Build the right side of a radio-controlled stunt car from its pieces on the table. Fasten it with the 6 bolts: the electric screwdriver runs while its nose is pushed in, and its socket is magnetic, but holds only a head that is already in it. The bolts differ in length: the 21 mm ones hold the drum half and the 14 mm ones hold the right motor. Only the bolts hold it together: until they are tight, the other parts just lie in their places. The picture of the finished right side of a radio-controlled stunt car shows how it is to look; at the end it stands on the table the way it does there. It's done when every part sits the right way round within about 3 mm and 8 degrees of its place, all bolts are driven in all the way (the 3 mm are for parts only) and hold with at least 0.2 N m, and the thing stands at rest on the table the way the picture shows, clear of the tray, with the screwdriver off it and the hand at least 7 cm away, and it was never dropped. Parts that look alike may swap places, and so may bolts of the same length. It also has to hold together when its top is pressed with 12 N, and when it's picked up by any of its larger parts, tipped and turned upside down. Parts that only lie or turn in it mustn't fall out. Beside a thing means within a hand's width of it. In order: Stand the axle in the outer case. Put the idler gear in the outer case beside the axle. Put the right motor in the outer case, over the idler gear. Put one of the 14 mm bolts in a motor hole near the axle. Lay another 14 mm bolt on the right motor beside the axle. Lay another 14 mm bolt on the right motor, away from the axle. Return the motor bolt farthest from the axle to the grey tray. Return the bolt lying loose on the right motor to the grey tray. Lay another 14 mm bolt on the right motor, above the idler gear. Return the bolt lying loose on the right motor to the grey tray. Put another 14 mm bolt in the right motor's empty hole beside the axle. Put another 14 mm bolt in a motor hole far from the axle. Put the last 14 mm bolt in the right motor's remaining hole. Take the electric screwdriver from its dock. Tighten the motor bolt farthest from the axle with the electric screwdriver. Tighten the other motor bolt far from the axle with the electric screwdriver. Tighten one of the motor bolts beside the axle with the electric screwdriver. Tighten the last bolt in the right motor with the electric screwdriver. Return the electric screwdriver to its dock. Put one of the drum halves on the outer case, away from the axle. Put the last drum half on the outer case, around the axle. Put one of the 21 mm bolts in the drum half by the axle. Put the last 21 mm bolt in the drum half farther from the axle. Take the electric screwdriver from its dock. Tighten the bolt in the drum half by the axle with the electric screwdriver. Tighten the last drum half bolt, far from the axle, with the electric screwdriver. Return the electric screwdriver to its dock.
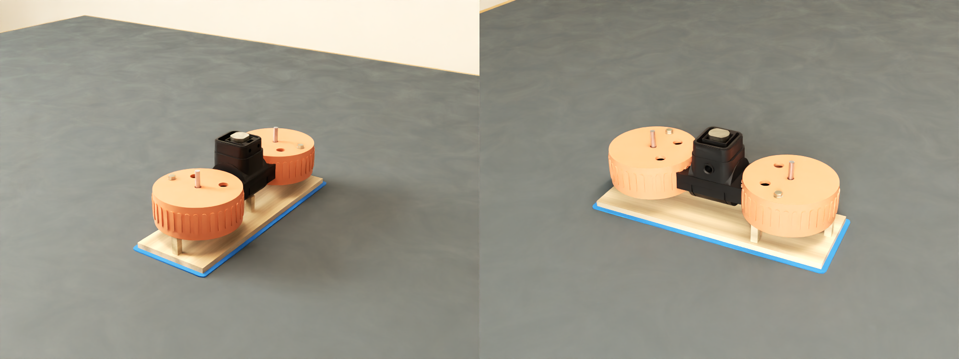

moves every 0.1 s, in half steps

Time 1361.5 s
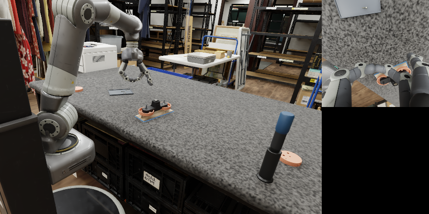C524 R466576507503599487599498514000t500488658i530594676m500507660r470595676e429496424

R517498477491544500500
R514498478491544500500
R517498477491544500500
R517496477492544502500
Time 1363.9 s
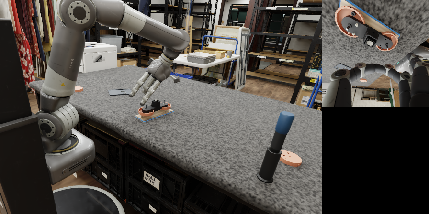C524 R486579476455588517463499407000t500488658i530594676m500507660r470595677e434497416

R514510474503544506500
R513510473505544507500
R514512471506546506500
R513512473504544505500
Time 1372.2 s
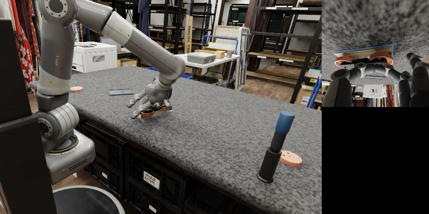C524 R492594466472582551412500452000t500488658i530594676m500507660r470595677e424494414

hold
R500502500500500500500
hold
hold
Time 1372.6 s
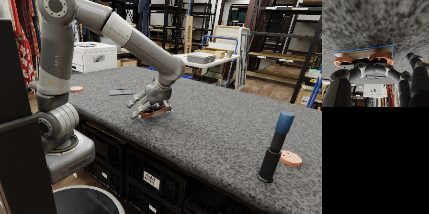C524 R492594466473581551412500453000t500488658i530594676m500507660r470595677e424494414

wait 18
R502500501
hold
R500500500
hold
hold
hold
hold
hold
hold
hold
hold
hold
R500502500
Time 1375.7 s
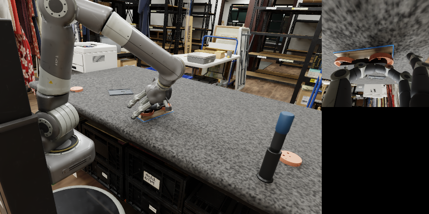C524 R492594466473581551412500453000t500488658i530594676m500507660r470595677e424494414

hold
R499502502
Rm500485490
R500502500
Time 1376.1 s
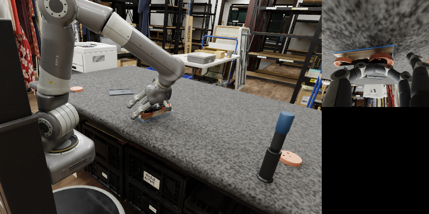C524 R492595466473581551412500453000t500489658i530594676m500506660r470595677e424494414

Rm500485491
hold
hold
hold
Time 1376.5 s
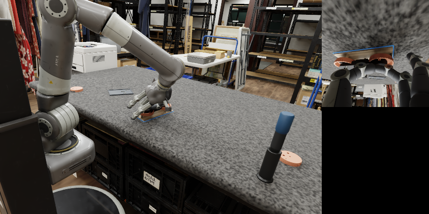C524 R492595466473581551412500453000t500489658i530594676m500506660r470595677e424494414

hold
hold
hold
hold
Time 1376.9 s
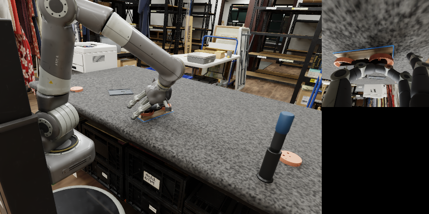C524 R492595466473581551412500453000t500489658i530594676m500506660r470595677e424494414

hold
hold
hold
hold
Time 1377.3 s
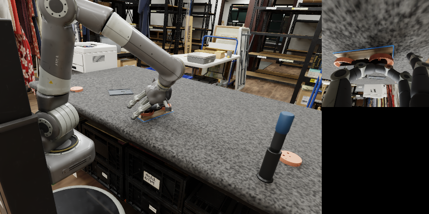C524 R492595466473581551412500453000t500489658i530594676m500506660r470595677e424494414

hold
hold
hold
hold
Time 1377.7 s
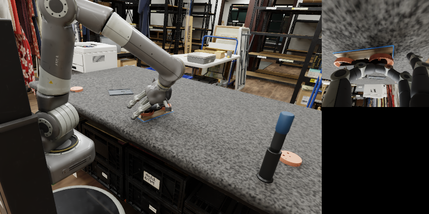C524 R492595466473581551412500453000t500489658i530594676m500506660r470595677e424494414

hold
hold
hold
hold
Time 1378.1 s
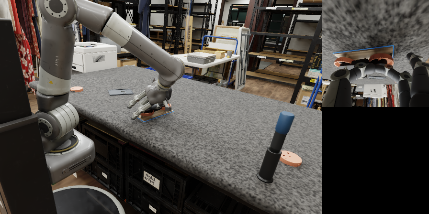C524 R492595466473581551412500453000t500489658i530594676m500506660r470595677e424494414

hold
hold
hold
hold
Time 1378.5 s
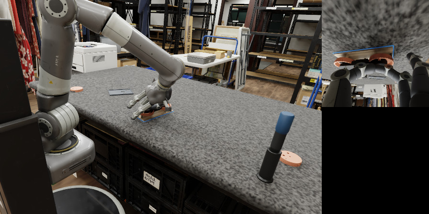C524 R492595466473581551412500453000t500489658i530594676m500506660r470595677e424494414

hold
hold
hold
hold
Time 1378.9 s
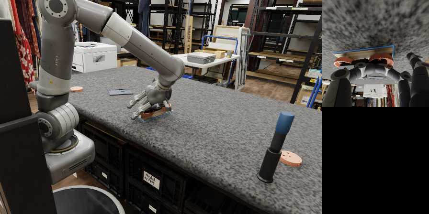C524 R492595466473581551412500453000t500489658i530594676m500506660r470595677e424494414

hold
hold
hold
hold
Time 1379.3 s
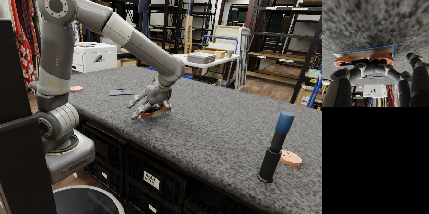C524 R492595466473581551412500453000t500489658i530594676m500506660r470595677e424494414

hold
hold
hold
hold
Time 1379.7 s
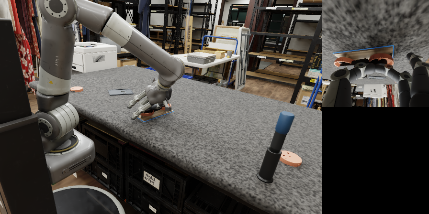C524 R492595466473581551412500453000t500489658i530594676m500506660r470595677e424494414

hold
hold
Rt500510494m500486491
hold
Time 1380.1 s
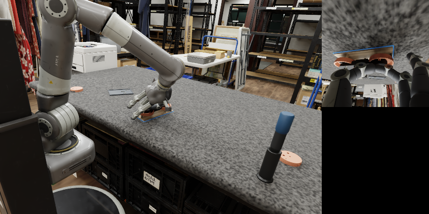C524 R492595466473581551412500453000t500489658i530594676m500506660r470595677e424494414

hold
hold
hold
hold
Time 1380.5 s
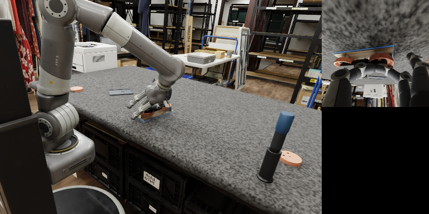C524 R492595466473581551412500453000t500489658i530594676m500506660r470595677e424494414

hold
hold
hold
hold
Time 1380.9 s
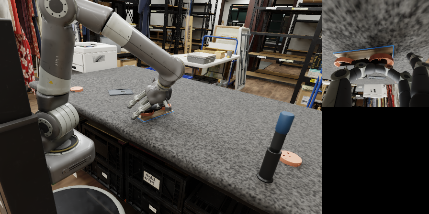C524 R492595466473581551412500453000t500489658i530594676m500506660r470595677e424494414

R500500500502500501500
R500500500504500502500
R501500498505500503500
R501500498507500504500
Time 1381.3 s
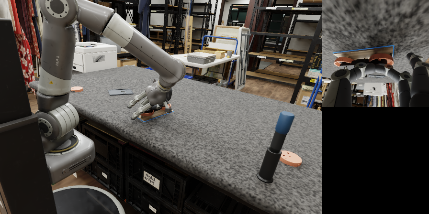C524 R492595466471579554412500453000t500489658i530594676m500506660r470595677e425495413

R501500498509500505500m500485490
R500500500509500505500
R500502500509500505500t500507496i500501499m500489493r500501499
R501502498507500504500t500508496i500502499m500488493
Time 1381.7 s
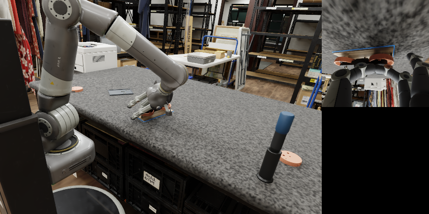C524 R492595466469574559412500453000t500490657i530594676m500505659r470595676e428495412

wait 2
Rt500507496i500501500m500489493r500501500
Ri500502499r500502499
Ri500502499r500502499
Rt500506496i500503499m500490494r500503498
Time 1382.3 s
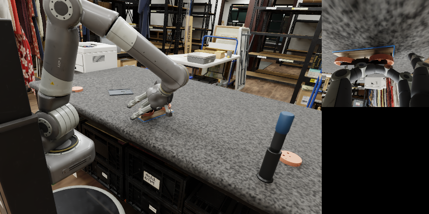C524 R492595465468574560412500453000t500490657i530597675m500505659r470597675e429496411

Rt500502498i500511494m500496497r500512494
Rt500497500i500519488m500504500r500517490
Rt500495501i500519487m500508501r500520487
Ri500517487r500516489
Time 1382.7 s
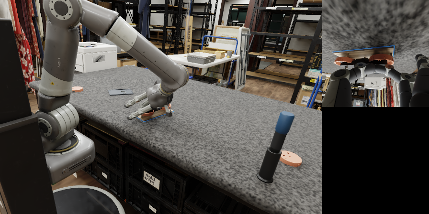C524 R492595465468574560412500453000t500488657i530615665m500509660r470614666e429496411

Ri500510492r500511491
hold
Rt500499500r500502498
Rm500501500r500505496
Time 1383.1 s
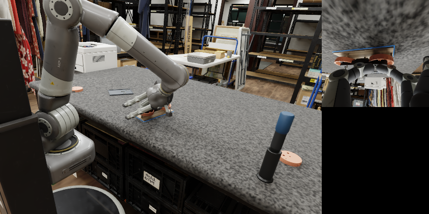C524 R492595465468574560412500453004t500485658i530624657m500513660r470621660e429496411

hold
Rr500502498
hold
hold
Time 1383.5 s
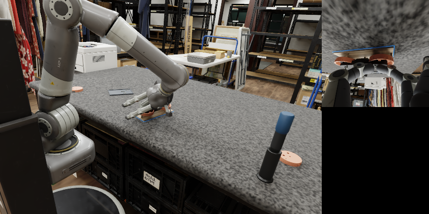C524 R492595465468574560412500453005t500485658i530624657m500513660r470625657e429496411

R500496500
R500492500498500499500
R500488500495500497500
R500484500491500495500
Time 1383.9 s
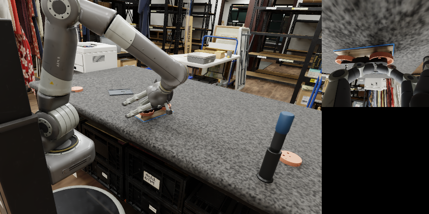C524 R492593465470576558412500453005t500485658i530624657m500513660r470624657e427495412

R501482498488500493500
R501482498488500493500
R501486498489500494500
R503492499493500496500
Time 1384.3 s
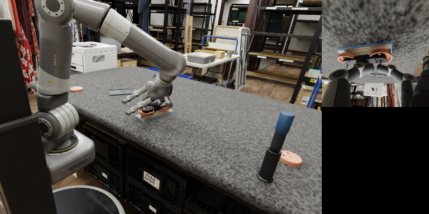C524 R493590465473582551412501453005t500485658i530624657m500513660r470624657e422494414

R503496499496500498500
R500500500
hold
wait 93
R500498500
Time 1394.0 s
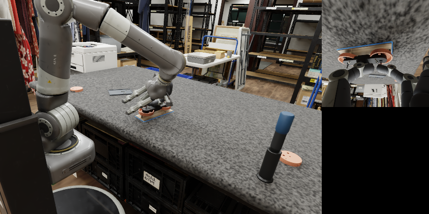C524 R493590465474582550412501453005t500485658i530624657m500513660r470624657e421494414

R500492500500498500500
R500488500498494499500
R502486501495486497500
R501484503493478496500t500499500m500501500
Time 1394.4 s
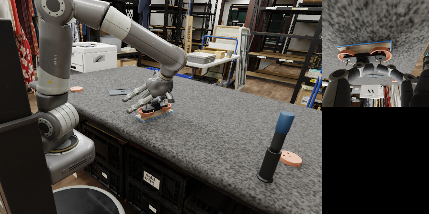C524 R493587465471584546416501446005t500485658i530624657m500513660r470624657e422494414

R503480504491468495500
R500480504489458492500t500498500m500502500
R499484506488448489500t500498500e527504497
R499486506487442486500t500497500m500502500
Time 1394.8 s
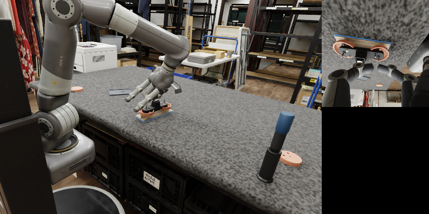C524 R493583465465590528439501421009t500483658i530624657m500515660r470624657e426495414

R500488504488442484500
R496490507491440484500t500498500m500502500
R497490505492440482500
R498490504493440483500t500498500m500502500
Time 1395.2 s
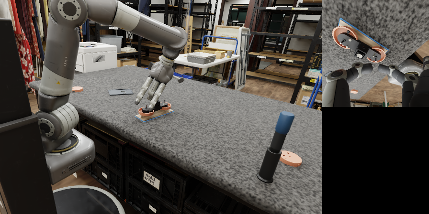C524 R492581466470595506481500402013t500481658i530624657m500517660r470624657e428495416

R497490505496440482500
R498494504498440483500t500498500m500502500
R496496503501440487500m500501500
R497496501501440489500
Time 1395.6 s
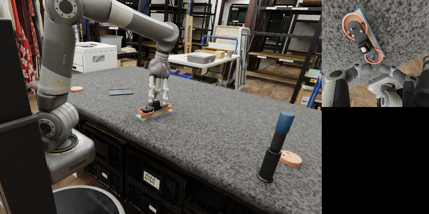C524 R492580466482598494528499404016t500479658i530624657m500519660r470624657e423494418

R497496501500440491500
R496500503501438494500
R498500504502438496500
R497500501501438498500
